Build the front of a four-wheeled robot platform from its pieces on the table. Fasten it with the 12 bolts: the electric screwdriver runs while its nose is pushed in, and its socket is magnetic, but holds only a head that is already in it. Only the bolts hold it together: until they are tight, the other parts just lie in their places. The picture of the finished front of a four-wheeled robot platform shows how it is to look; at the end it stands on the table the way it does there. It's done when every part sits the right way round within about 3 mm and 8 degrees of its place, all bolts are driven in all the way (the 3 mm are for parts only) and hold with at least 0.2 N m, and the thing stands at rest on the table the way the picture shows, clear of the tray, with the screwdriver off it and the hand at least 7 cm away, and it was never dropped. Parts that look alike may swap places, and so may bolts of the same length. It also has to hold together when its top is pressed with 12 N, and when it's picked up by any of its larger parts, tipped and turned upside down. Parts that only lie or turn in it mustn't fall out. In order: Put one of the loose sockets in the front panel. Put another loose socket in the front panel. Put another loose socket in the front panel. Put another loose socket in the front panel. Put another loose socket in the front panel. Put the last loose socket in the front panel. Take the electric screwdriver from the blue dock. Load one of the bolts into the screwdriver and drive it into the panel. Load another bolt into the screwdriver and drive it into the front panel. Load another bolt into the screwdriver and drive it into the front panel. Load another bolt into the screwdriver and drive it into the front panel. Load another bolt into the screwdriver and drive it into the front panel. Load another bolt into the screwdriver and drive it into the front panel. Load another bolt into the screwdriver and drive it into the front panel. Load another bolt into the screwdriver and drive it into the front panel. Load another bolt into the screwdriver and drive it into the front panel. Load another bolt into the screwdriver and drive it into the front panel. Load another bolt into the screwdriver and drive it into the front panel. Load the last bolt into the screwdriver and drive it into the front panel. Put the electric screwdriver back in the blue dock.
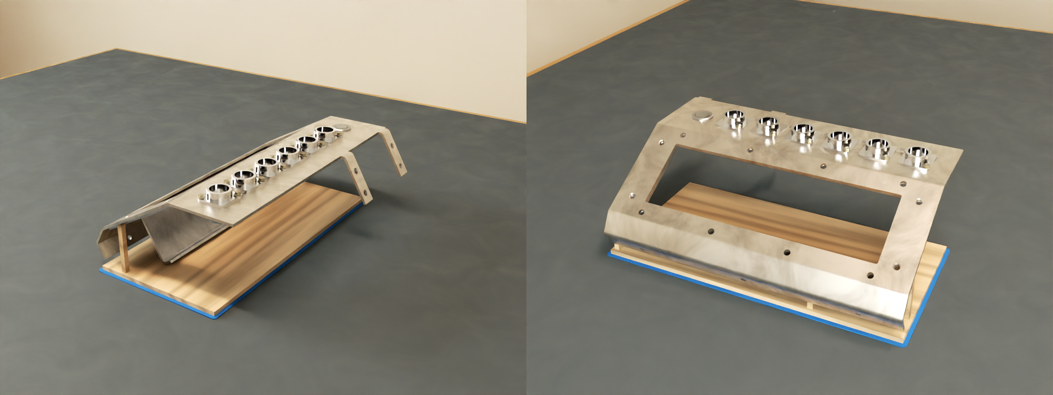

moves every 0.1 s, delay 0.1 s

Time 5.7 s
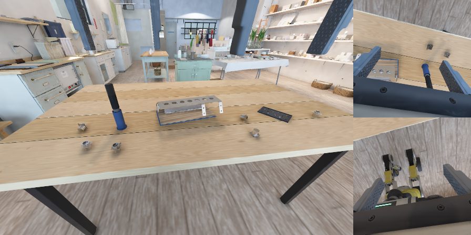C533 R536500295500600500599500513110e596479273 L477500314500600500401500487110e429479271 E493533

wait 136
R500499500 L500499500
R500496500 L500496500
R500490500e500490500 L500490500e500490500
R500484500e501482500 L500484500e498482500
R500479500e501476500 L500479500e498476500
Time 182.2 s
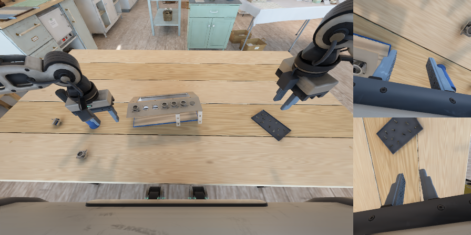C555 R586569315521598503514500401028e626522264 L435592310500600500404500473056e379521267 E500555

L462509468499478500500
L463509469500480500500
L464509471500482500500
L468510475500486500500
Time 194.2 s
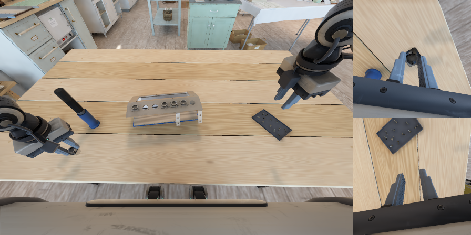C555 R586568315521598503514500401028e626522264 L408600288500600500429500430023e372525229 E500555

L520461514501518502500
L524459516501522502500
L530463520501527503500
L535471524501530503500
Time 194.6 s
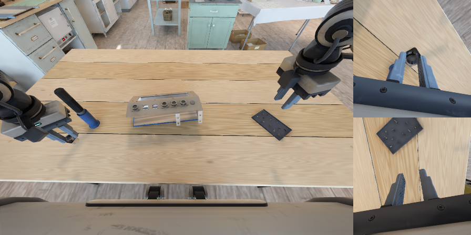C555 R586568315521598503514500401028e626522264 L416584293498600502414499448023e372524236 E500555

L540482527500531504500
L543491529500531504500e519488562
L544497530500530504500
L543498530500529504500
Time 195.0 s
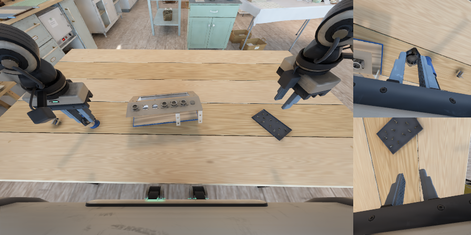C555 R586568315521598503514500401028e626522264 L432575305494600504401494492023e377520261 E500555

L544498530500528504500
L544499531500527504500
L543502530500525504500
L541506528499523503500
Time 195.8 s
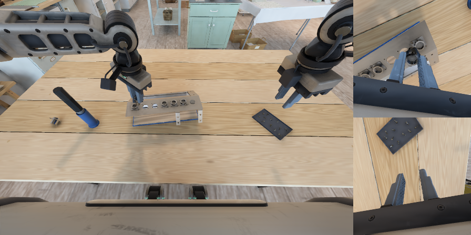C555 R586567315521598503514500401028e626522264 L467577328487599509420484558023e407516297 E500555

L502512502
hold
hold
hold
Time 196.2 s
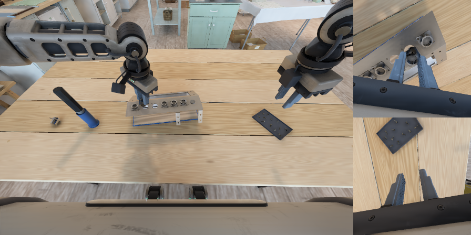C555 R586567315521598503514500401028e626522264 L469582330487599509422484560023e410519299 E500555

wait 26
L500501500
L500503500
L500505500
L500505500501500500500
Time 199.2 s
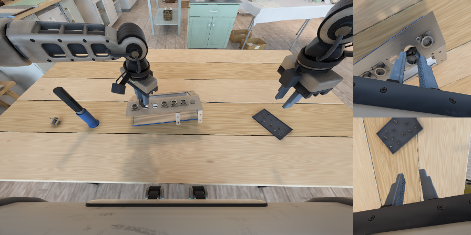C555 R586567315521598503514500401028e626522264 L469582330487599509422484560023e410519299 E500555

L501505500
L501504499
L501502499
L502501499
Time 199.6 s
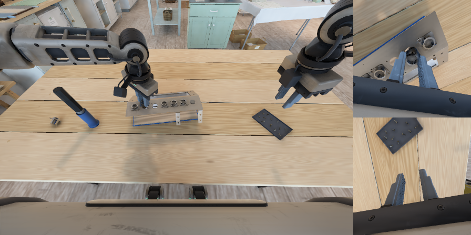C555 R586567315521598503514500401028e626522264 L469585330487599510422483560023e410520299 E500555

L502501499499500499500
L501502499497500497500
L499502500496500495500
L499503500496500495500
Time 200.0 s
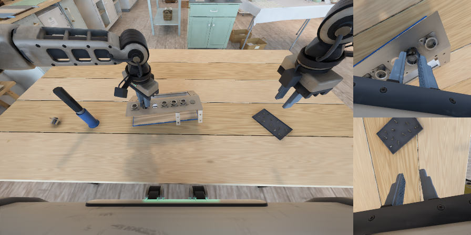C555 R586567315521598503514500401028e626522264 L470585330490599508421487560023e409521299 E500555

L498504501496500495500
L498504501495500495500
L498504501496500495500
L499504501497500496500
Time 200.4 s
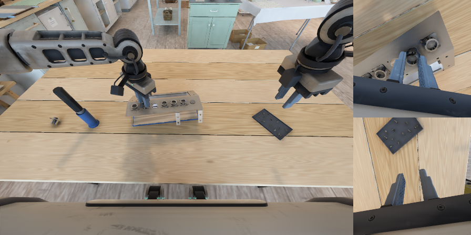C555 R586567315521598503514500401028e626522264 L469587330497600502421496561023e407523297 E500555

L499505500
L499505500
L499505500
L499504500
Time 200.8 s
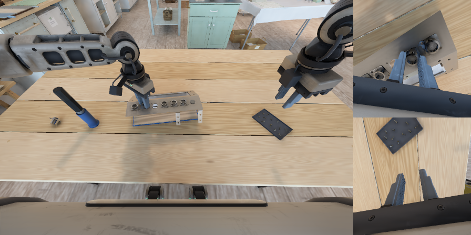C555 R586567315521598503514500401028e626522264 L469589330501600500421501561023e406525297 E500555

L499503500
hold
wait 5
L499500500
L499500500499500500515
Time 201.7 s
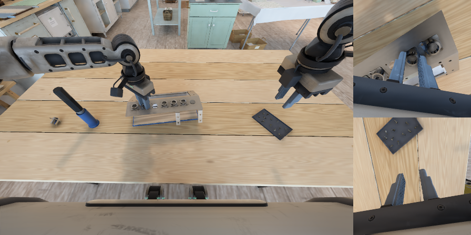C555 R586567315521598503514500401028e626522264 L469590330501600500421501561023e406525297 E500555

L499500500499500500505
hold
hold
hold
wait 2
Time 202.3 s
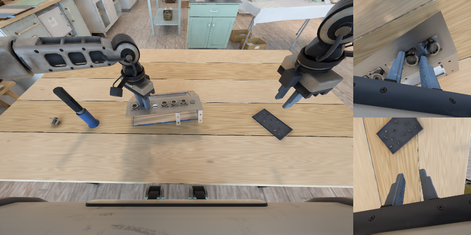C555 R586567315521598503514500401028e626522264 L469590330501600499421502561028e406525297 E500555

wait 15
L500500500500500500472
hold
hold
hold
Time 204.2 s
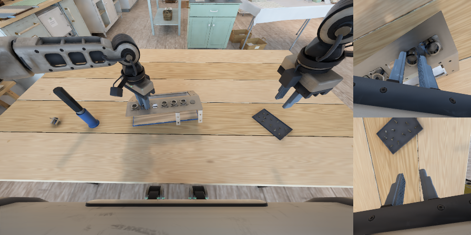C555 R586567315521598503514500401028e626522264 L469590330501600499421502561023e406525297 E500555

hold
L500500501501501500500
L500500501501503500500
L500500501500504500500
L500500501500505500500
L500500501500504500500
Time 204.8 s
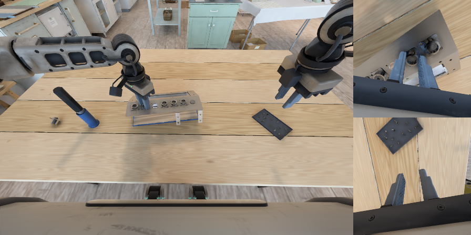C555 R586567315521598503514500401028e626522264 L469590330501600499424502565023e406525297 E500555

L500500500500503500500
hold
L500500500501501500500
hold
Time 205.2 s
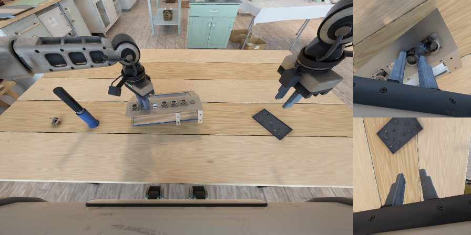C555 R586567315521598503514500401028e626522264 L469590330501600499426502567023e406525297 E500555

hold
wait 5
L500500500500500500515
L500500500500500500505
hold
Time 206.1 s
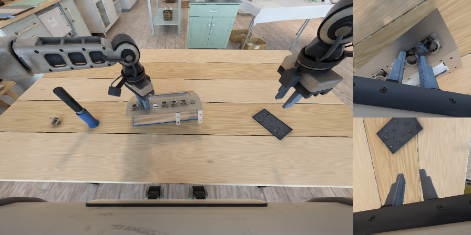C555 R586567315521598503514500401028e626522264 L469590330501600499426501568038e406525297 E500555

hold
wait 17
L500500500500500500472
hold
hold
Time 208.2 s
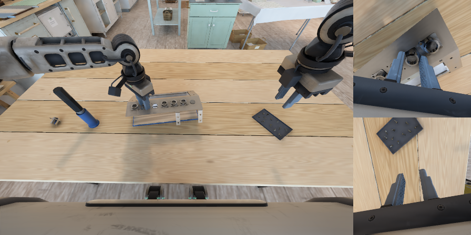C555 R586567315521598503514500401028e626522264 L469590330501600499426501568028e406525297 E500555

hold
hold
L500500500500501500500
L500500500500502500500
L500500500499504500500
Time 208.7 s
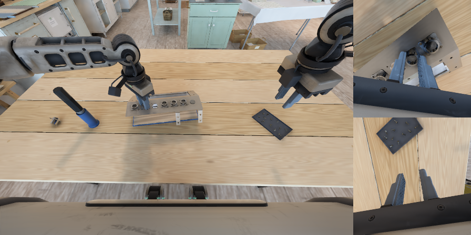C555 R586567315521598503514500401028e626522264 L469590330501600500427501568023e406525297 E500555

L500500500499505500500
L500501500500506500500
L500501500500506500500
L500501500500505500500
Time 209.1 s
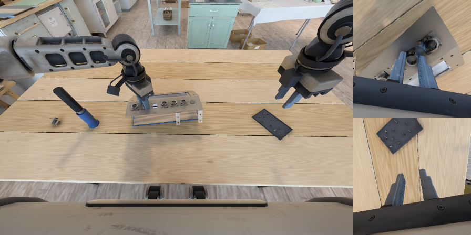C555 R586567315521598503514500401028e626522264 L469590330500600499432501573023e406525297 E500555

L500501500500504500500
L500501500500503500500
hold
L500501500500501500500
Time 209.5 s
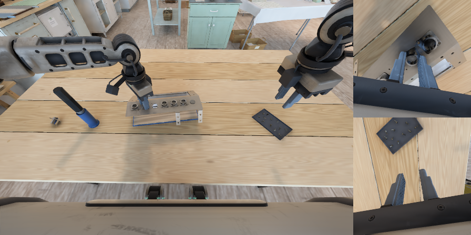C555 R586567315521598503514500401028e626522264 L469590330500600499436501577023e406525297 E500555

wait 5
L500500500
L500500500500500500515
L500500500500500500505
hold
hold
hold
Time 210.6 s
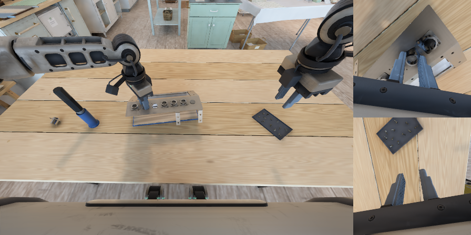C555 R586567315521598503514500401028e626522264 L469590330500600499437501577023e406525297 E500555

hold
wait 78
L500500500500500500472
hold
hold
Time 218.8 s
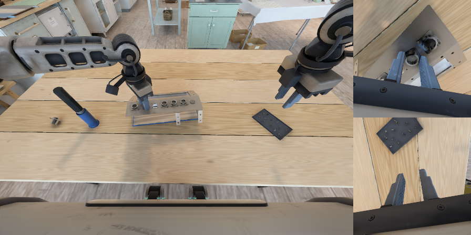C555 R586567315521598503514500401028e626522264 L469590330500600499437501577027e406525297 E500555

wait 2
L500500500500499500500
L500500500500498500500
L500500500500496500500
L500500500500495500500
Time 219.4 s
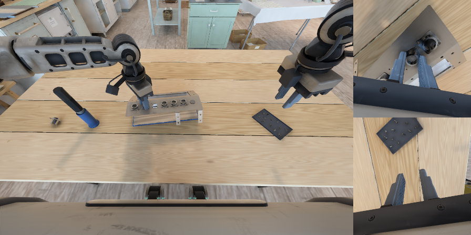C555 R586567315521598503514500401028e626522264 L469590330500600499436501577023e406525297 E500555

L500500500500494500500
L500500500500493500500
L500500501500493500500
L500500501500493500500
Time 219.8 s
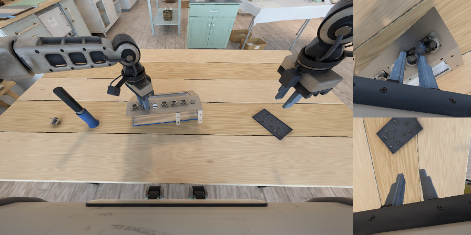C555 R586567315521598503514500401028e626522264 L469590330501600499429501570023e406525297 E500555

L500500500500494500500
L500500500500495500500
L500500500500496500500
L500500500500497500500
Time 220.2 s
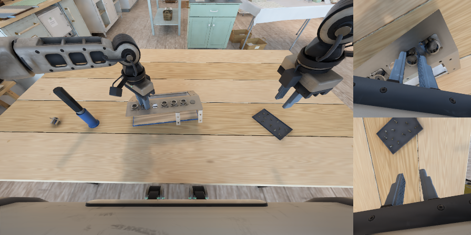C555 R586567315521598503514500401028e626522264 L469590330501600499423501564023e406525297 E500555

L500500501500498500500
hold
hold
hold
